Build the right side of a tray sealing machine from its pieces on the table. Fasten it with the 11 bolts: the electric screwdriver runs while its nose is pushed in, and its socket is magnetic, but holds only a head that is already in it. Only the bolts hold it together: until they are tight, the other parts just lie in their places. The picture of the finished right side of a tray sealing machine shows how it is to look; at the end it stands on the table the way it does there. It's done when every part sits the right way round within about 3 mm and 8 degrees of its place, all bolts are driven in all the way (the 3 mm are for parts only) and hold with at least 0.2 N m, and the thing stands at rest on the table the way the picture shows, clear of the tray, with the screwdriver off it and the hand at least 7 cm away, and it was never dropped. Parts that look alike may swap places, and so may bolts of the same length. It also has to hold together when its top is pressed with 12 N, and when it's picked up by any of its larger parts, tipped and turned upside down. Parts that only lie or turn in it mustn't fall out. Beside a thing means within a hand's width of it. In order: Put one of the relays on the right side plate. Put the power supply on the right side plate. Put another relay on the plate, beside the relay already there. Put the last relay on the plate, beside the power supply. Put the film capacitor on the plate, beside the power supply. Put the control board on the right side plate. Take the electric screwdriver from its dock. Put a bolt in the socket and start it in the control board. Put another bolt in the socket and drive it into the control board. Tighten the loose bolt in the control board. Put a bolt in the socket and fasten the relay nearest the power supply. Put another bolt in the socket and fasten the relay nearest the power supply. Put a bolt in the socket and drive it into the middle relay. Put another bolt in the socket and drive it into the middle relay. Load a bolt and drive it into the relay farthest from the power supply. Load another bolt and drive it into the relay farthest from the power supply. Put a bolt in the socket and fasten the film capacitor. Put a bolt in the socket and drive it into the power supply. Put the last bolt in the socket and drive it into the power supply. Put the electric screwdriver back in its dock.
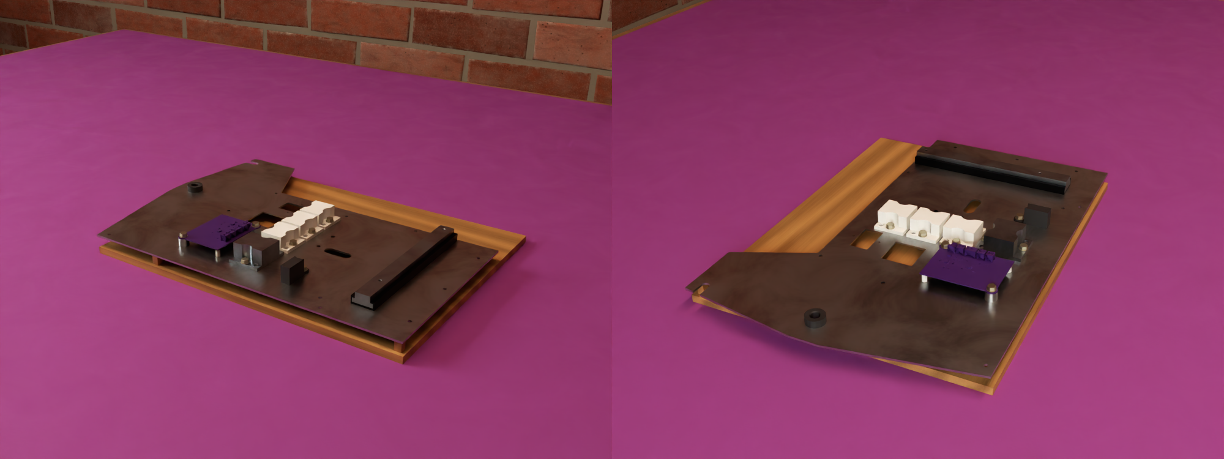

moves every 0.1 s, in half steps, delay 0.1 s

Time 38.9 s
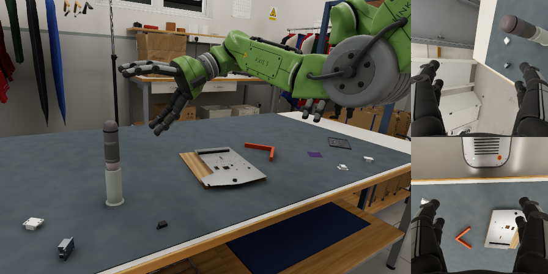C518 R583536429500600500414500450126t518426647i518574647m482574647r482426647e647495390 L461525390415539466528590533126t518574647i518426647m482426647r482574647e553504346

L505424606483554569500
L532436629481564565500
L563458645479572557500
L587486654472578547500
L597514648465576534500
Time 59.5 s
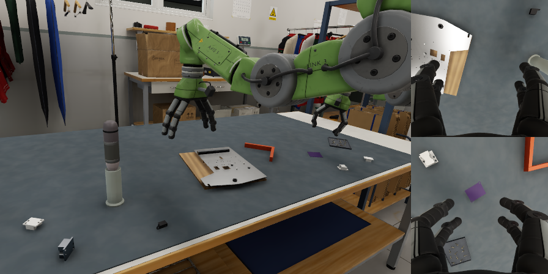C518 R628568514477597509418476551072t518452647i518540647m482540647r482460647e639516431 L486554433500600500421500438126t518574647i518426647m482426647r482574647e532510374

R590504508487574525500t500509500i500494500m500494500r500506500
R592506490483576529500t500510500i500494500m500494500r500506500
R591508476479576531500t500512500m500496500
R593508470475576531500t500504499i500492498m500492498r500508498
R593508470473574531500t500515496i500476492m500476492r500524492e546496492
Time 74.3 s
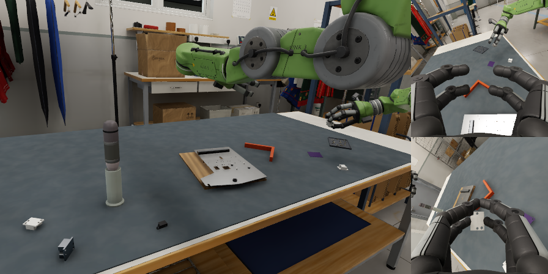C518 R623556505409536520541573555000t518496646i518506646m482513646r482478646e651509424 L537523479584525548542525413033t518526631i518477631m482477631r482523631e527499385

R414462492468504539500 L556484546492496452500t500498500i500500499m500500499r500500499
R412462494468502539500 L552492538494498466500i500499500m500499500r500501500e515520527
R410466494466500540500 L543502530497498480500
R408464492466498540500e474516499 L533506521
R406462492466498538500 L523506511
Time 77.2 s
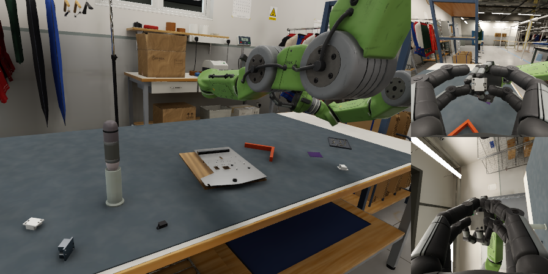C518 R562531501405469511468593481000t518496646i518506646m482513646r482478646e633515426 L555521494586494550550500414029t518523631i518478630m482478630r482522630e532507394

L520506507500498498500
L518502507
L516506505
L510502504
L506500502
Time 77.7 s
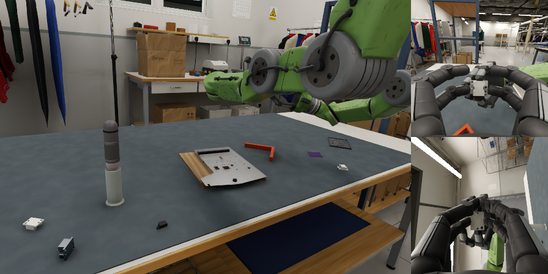C518 R562531501405469511468593481000t518496646i518506646m482513646r482478646e633515426 L560522497586494551551499414029t518523631i518478630m482478630r482522630e534508395

hold
hold
Lt500498499i500502500m500502500r500498500
Lt500495499i500505500m500505500r500495500
Lt500495500
Li500505500m500505500r500495500
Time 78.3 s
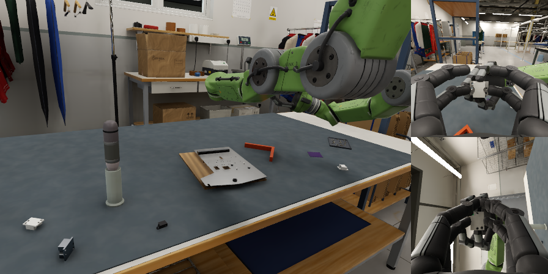C518 R562531501405469511468593481000t518496646i518506646m482513646r482478646e633515426 L561522497586494551551499414025t518521630i518479630m482479630r482521630e534508395

Lt500498500i500505500m500505500r500495500
Lt500498500i500505500m500505500r500495500
Lt500497500i500505500m500505500r500495500
Lt500496500i500505500m500500499r500501500
Lt500496500i500505500m500500499r500500499
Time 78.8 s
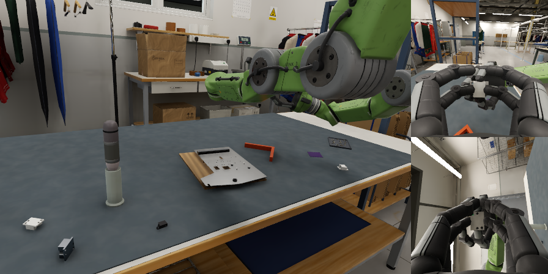C518 R562531501405469511468593481000t518496646i518506646m482513646r482478646e633515426 L561522497586494551551499414013t518516631i518487630m482485631r482515631e534508395

Lt500496500i500505500r500500499
Lt500496500i500505500
Lt500496500i500505500
Lt500496500i500503500
Lt500496500
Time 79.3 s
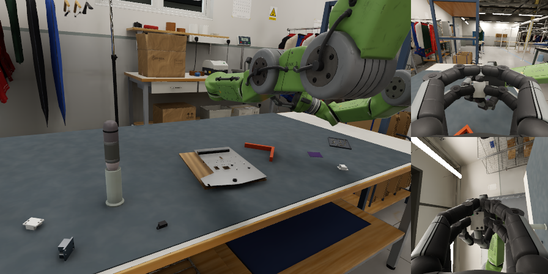C518 R562531501405469511468593481000t518496646i518506646m482513646r482478646e633515426 L561522497586494551551499414000t518509631i518494631m482485630r482515630e534508395

Lt500496500
Lt500500498i500503498m500502499r500498499
Lt500499497i500506496m500505498r500495498
Lt500496496i500509494m500508496r500492496
hold
Li500508496r500492496
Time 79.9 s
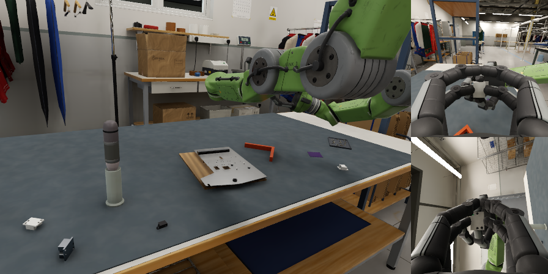C518 R562531501405469511468593481000t518496646i518506646m482513646r482478646e633515426 L561522497586494551551499414000t518508630i518496630m482485630r482515630e534508395

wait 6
Ri500483491m500482492
Rt500502497i500492495m500490495r500513496
Rt500486500i500510499m500506499r500501499
Rt500476501i500523501m500516500r500492500
R500498496t500477502i500524502m500517501r500490501
Rt500487501r500491501
Rr500496500
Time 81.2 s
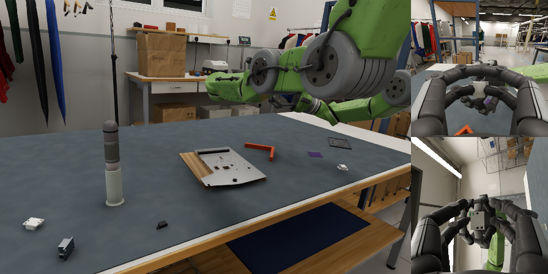C518 R562531501405469511468593481039t518471647i518526646m482528646r482471646e633515426 L561522497586494551551499414000t518508630i518496630m482485630r482515630e534508395

Rm500501500r500499500
hold
hold
Rr500501500
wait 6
R504500500
R510500504
R520504509e504516506
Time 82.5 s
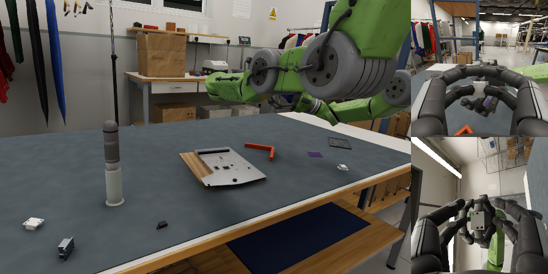C518 R563531502405469511468593481045t518469647i518530646m482531646r482469647e633515426 L561522497586494551551499414000t518508630i518496630m482485630r482515630e534508395

R529510513502500500500 Le500500502
R535514516510502496500e510524510 L496506494498500504500
R537514518520506489500 L489512488496500508500
R531520515533510477500 L475530481491502518500
R525514513549512468500 L459538476487504529500
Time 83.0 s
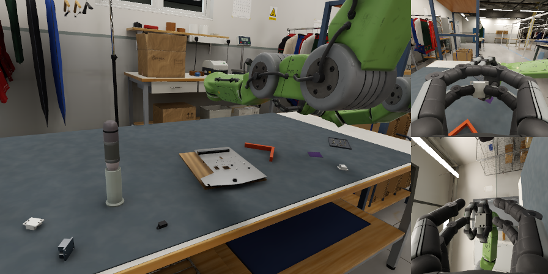C518 R571535506404474511473596491045t518469647i518531646m482531646r482469647e636520429 L559525496586499551551500414000t518508630i518496630m482485630r482515630e534510394

R521518511562510459500 L449556468484504537500
R516516509570508455500 L444568464482504541500
R514514509572502453500 L440572463480506543500
R514514509572496453500 L440572461478506545500m500508496r500492496
R515514511572492453500 L442572461478506545500
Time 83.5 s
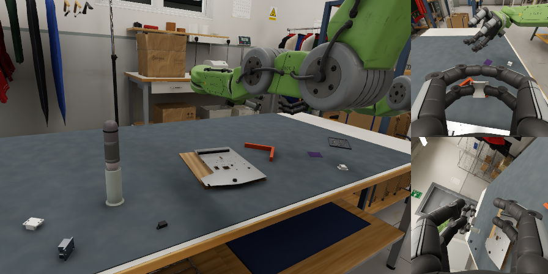C518 R576540510401506510511585552045t518469647i518531646m482531646r482469647e638519428 L544543487581537545547503412000t518508630i518496630m482485630r482515630e529507392

R514516509570486453500 L442574463478506545500
R514516509570480455500 L440572463478508545500m500508496r500492496
R512514509568476455500 L440572461478508545500
R512516509566470453500 L438574461478506545500
R514514507564466453500 L440574463480506543500
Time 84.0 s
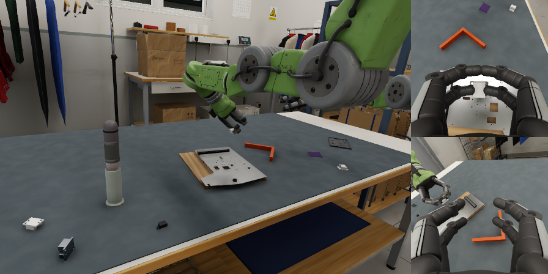C518 R581547514411544510520519596045t518469647i518531646m482531646r482469647e638518430 L525567475558577526540502408000t518508630i518496630m482485630r482514630e527507392

R514516503562460455500 L451572468484506535500
R512516497558456455500 L463568476487506527500
R514516491554452456500 L479560485491504518500
R515518487550446456500e486492505 L492550492
R515518485546442456500 L500536496500500504500
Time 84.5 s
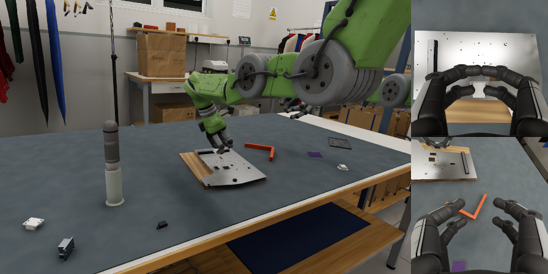C518 R585552514429570508479469593045t518469647i518531646m482531646r482469647e636518432 L516584470541590515535499407000t518508630i518496630m482485630r482514630e526510394

R513516483544440456500 L500520496
R513516483540436456500 L502508496
R513518483534434456500
R513518485528430459500
R511520485522428459500
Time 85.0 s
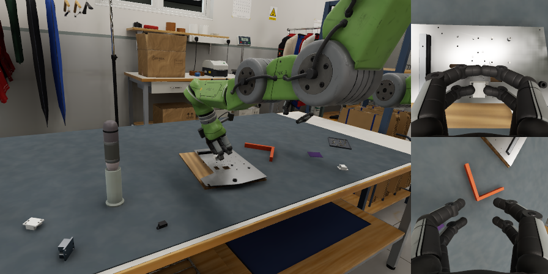C518 R589558510459591505420461546045t518469647i518531646m482531646r482469647e631517432 L516588469540590515536500407000t518508630i518496630m482485630r482514630e527513394

R511518485518426459500
R513520483514426461500 L500500498
R513516485508432466500
R509514488503440470500
R506510490501456478500
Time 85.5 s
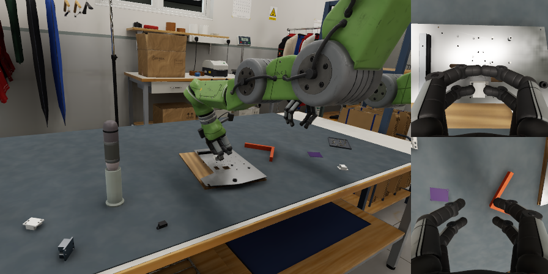C518 R593564507490600502403491479045t518469647i518531646m482531646r482469647e625518434 L516588469540590515536500407000t518508630i518496630m482485630r482514630e527513394

R504506492501474486500
R504500494500488492500
R502498496
R500498498500500500500
R500500498
hold
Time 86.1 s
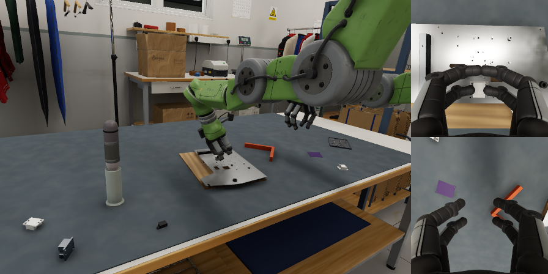C518 R594565506500600501408500462045t518469647i518531646m482531646r482469647e623518435 L516588469540590515536500407000t518508630i518496630m482485630r482514630e527513394

hold
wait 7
L500500498
L498506498498500502500
L498512498498500504500
L498514498
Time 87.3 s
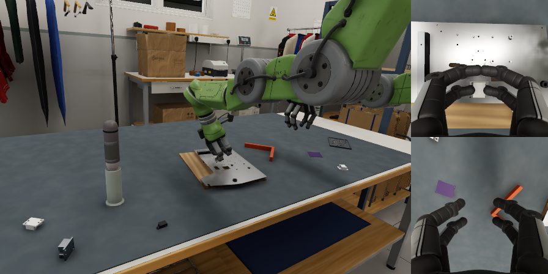C518 R594565505500600501407500462045t518469647i518531646m482531646r482469647e623519435 L515589469539591514536499407000t518508630i518496630m482485630r482514630e526513395

L498518498
L498516498500498502500
L500512498
L500506498
L500502498
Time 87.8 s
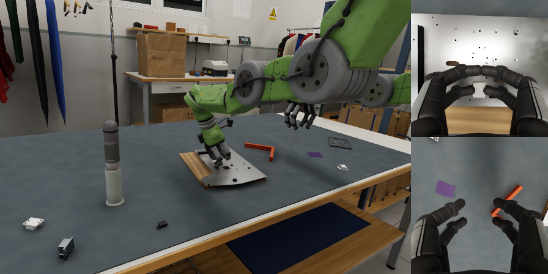C518 R594565505500600501407500462045t518469647i518531646m482531646r482469647e623519435 L515594470538591514536499407000t518508630i518496630m482486630r482514630e526514395

hold
Lr500492496
hold
L502502496
hold
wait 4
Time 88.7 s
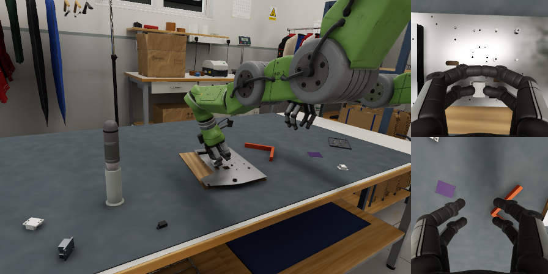C518 R594565505500600501407500462045t518469647i518531646m482531646r482469647e623519435 L515594469538591514536500407000t518507629i518498629m482486629r482513629e526514395

hold
hold
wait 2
Lt500498498i500504497m500505498r500496498
Lt500505501i500494500m500499500r500502500
Lt500513501i500482501m500492501r500509501
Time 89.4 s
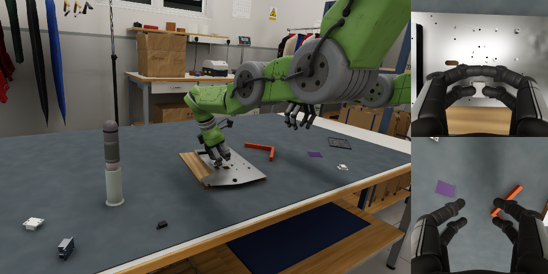C518 R594565505500600501407500462045t518469647i518531646m482531646r482469647e623519435 L515594469538591514536500407000t518507629i518498629m482487629r482512629e526515395

Lt500516503i500479502m500489502r500511502
Lt500511502m500488502r500510502
Lt500505500m500493501
Lm500496501
Lm500500501r500501500
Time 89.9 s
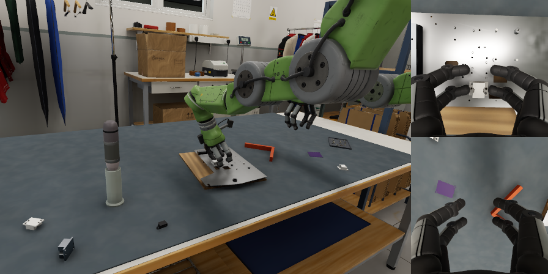C518 R594565505500600501407500462045t518469647i518531646m482531646r482469647e623519435 L515594469538591514536500407030t518523632i518477631m482476630r482523631e526515395

Lm500501500
hold
Lr500499500
L500498498
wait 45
L502496498
L502492498
L500484498
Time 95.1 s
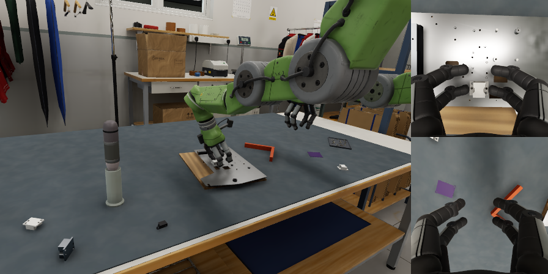C518 R594565505500600501407500462045t518469647i518531646m482531646r482469647e623519435 L515594469538591514536500407031t518524631i518476631m482476631r482523631e526514395

L500472498
L500464498
L500462496
L500462496
L500472498
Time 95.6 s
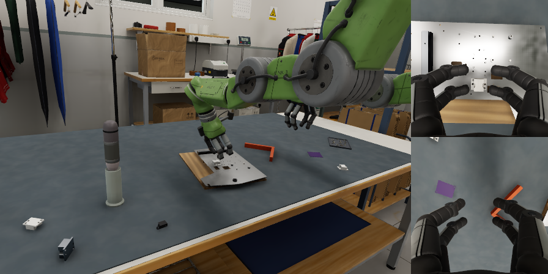C518 R594565505500600501407500462045t518469647i518531646m482531646r482469647e623519435 L514586469538591515536500407031t518524631i518476631m482476631r482523631e527512394

L500484498
hold
hold
hold
hold
hold
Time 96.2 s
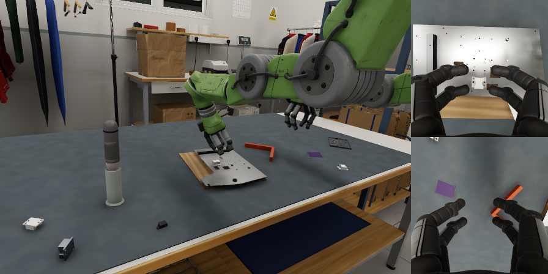C518 R594565505500600501407500462045t518469647i518531646m482531646r482469647e623519435 L514583469538591514536500407031t518524631i518476631m482476631r482523631e527511394

Lt500502502i500498502m500498502r500502502
Lt500512510i500488510m500488510r500513510
Lt500525515i500470516m500470516r500531516
Lt500540513i500462513m500462514r500538514
Lt500537505i500468506m500468506r500532506
Li500479499m500479499r500521499
hold
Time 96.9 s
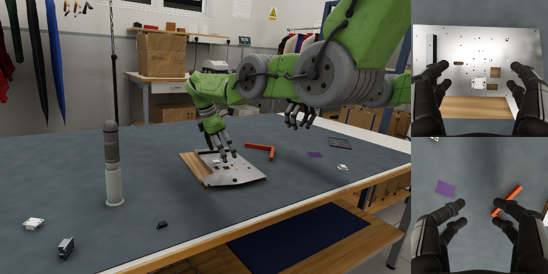C518 R594565505500600501407500462045t518469647i518531646m482531646r482469647e623519435 L514583469538591514536500407120t518570648i518433648m482433648r482567648e527511394

Li500495499m500495499r500505499
hold
hold
hold
hold
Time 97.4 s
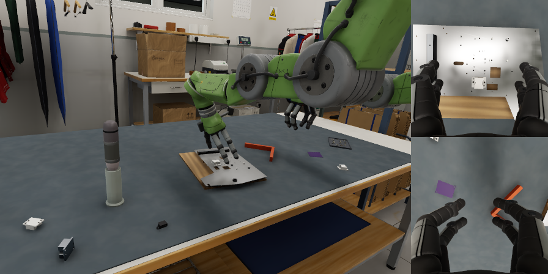C518 R594565505500600501407500462045t518469647i518531646m482531646r482469647e623519435 L514583469538591514536500407126t518574647i518426647m482426647r482574647e527511394

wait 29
B500508500
B500521500
B500536500
B500546500
B500550500
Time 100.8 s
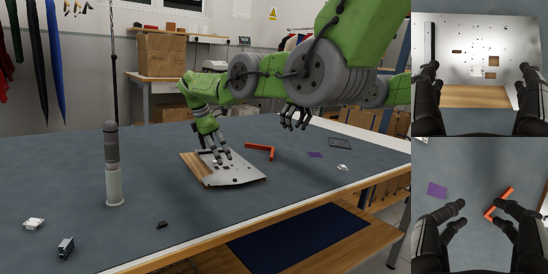C518 R586565501499600500407499462045t518469647i518531646m482531646r482469647e615518431 L506583464537592514536500407126t518574647i518426647m482426647r482574647e520511390

B500546500
B500537500
B500522500
hold
hold
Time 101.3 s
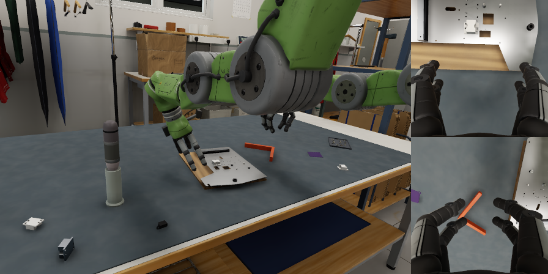C518 R567565489500600501407501462045t518469647i518531646m482531646r482469647e597519420 L487583453539591515536500407126t518574647i518426647m482426647r482574647e501511379

hold
hold
hold
hold
L498498496
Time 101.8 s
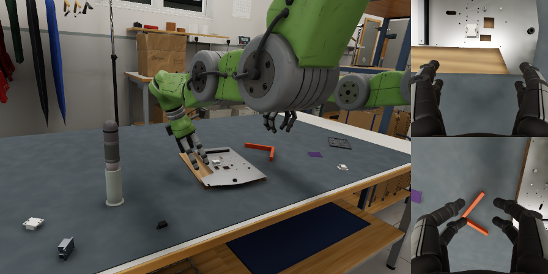C518 R568565490500600501407500462045t518469647i518531646m482531646r482469647e597519420 L488583454538591514536500407126t518574647i518426647m482426647r482574647e501511379

hold
hold
hold
hold
hold
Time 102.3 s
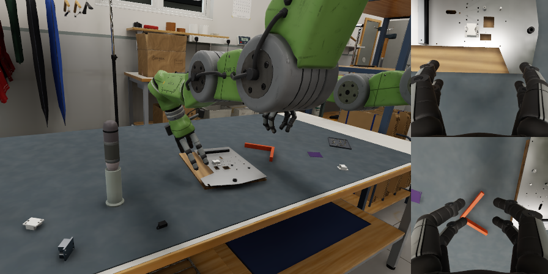C518 R569565490500600501407500462045t518469647i518531646m482531646r482469647e597519420 L489583454538591514536500407126t518574647i518426647m482426647r482574647e501511379

hold
hold
hold
hold
hold
hold
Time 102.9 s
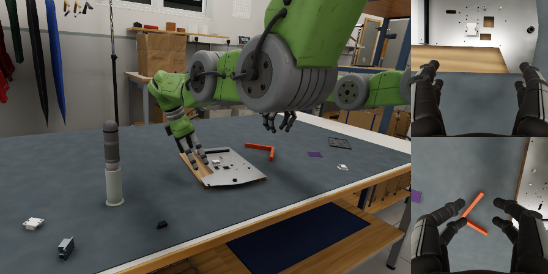C518 R568565490500600501407500462045t518469647i518531646m482531646r482469647e597519420 L489583454538591514536500407126t518574647i518426647m482426647r482574647e501511379

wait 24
Rt500502500i500499500m500499500r500502500
R496498490t500505500i500496500m500495500r500505500 L494494496502504502500
R489500478502502500500t500506500 L486488493502508504500
R476502459506506500500t500505500i500496500m500495500r500505500 L471476489504514508500
R461502442508510500500i500496500m500496500r500504500 L455464486506522510500
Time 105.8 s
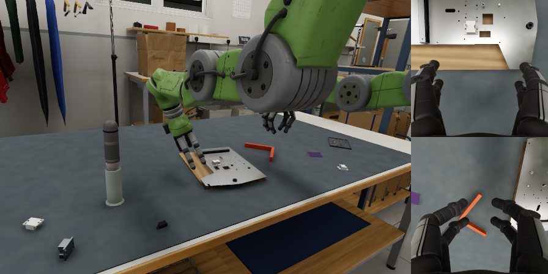C518 R567565488500600502407501463037t518475647i518527646m482527646r482473647e597519418 L486582454537592514532501405126t518574647i518426647m482426647r482574647e501510378

R451502424508510500500t500503499i500496499m500496499r500504499 L439450481507532514500
R444504412508512502500t500508497i500489497m500489497r500511497 L427440479507538518500
R442504410510514502500t500501500i500499500m500499500r500501500 L423438481507540518500
R442504412510514502500t500497501r500498501 L425438481507540518500
R442504412508512502500i500504502 L427440481505540518500
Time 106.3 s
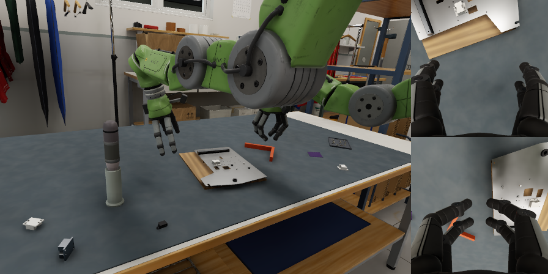C518 R552566466500599512403503474025t518480646i518520645m482520645r482480645e598523401 L468567449527596510500511401126t518574647i518426647m482426647r482574647e495505379

R442504412508512502500m500502501 L427442485505540518500
R442504412508512504500 L425440485503540516500
R444504412508512504500e501508470 L427438485503540516500
R446504410508512504500 L427438483503540516500
R444506410508514504500 L427438479501542516500
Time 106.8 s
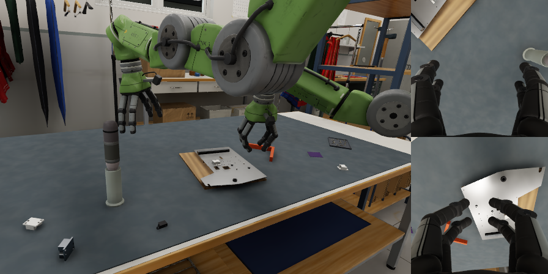C518 R536568442500598521401503486031t518477646i518523647m482523647r482478646e600525390 L446551444516599505460511409126t518574647i518426647m482426647r482574647e487496381

R444504410508514504500 L427438479499542516500
R446504410508512504500 L429440479499540516500
R448502418508510504500 L435444483499536514500
R455502428508510504500 L443452484497532512500
R468502445 L460466490498524510500
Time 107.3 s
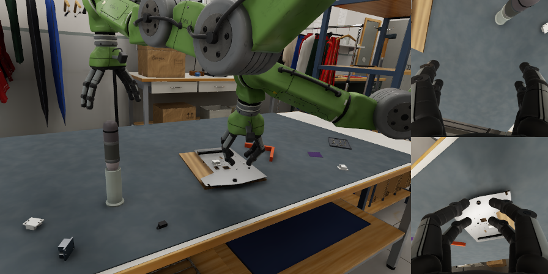C518 R522569419500596529400501498031t518477646i518523647m482523647r482478646e596524384 L426536439504600500429503430126t518574647i518426647m482426647r482574647e478487383

R480502465502504502500 L476476493498514506500
R493500484 L490486494498506504500
L500492498500502502500
L504498498
hold
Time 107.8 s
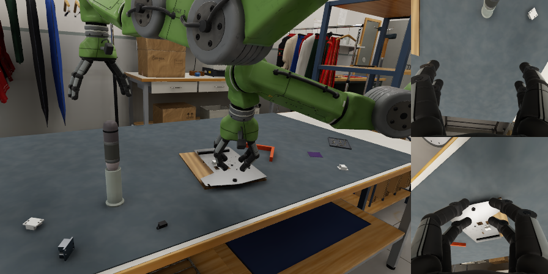C518 R518569412501595531400500501031t518477646i518523647m482523647r482478646e593523383 L421532438500600499422500437126t518574647i518426647m482426647r482574647e475483384

hold
B500501500
B500505500
B500512500
B500520500
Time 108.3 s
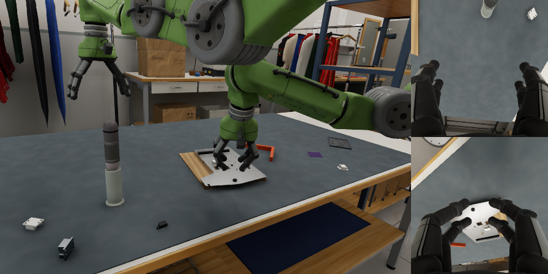C518 R517569412500595531400500501031t518477646i518523647m482523647r482478646e592523382 L420531437500600499422500437126t518574647i518426647m482426647r482574647e474483383

B500527500
B500534500
B500541499
B500547499
B500551499
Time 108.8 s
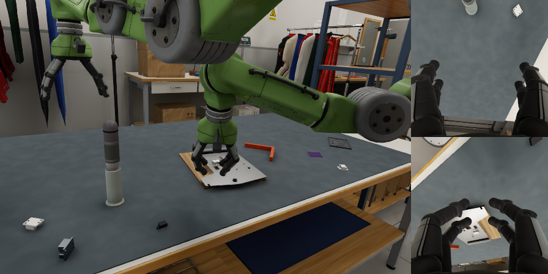C518 R501569403500595531400500501031t518477646i518523647m482523647r482478646e579523374 L405531429500600499422500437126t518574647i518426647m482426647r482574647e460483376

B500555500
B500558500
B500559500
B500560499
B500560499
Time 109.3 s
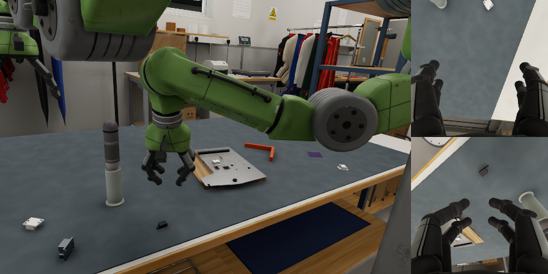C518 R472569385501595531400500502031t518477646i518523647m482523647r482478646e547523356 L375532411500600499422500438126t518574647i518426647m482426647r482574647e428483357

B500559499
B500556500
B500553500
B500549500
B500543499
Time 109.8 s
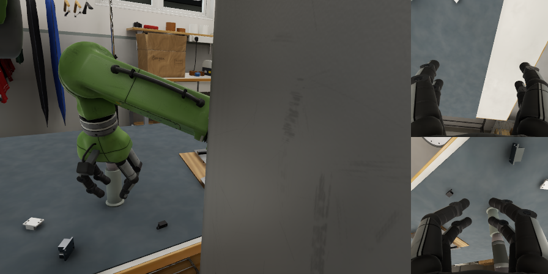C518 R448569372501595531400500502031t518477646i518523647m482523647r482478646e526523343 L351532398501600499422500438126t518574647i518426647m482426647r482574647e407483345

B500537499
R504498500500500502500 B500531500
B500524500
B500516500
B500508500
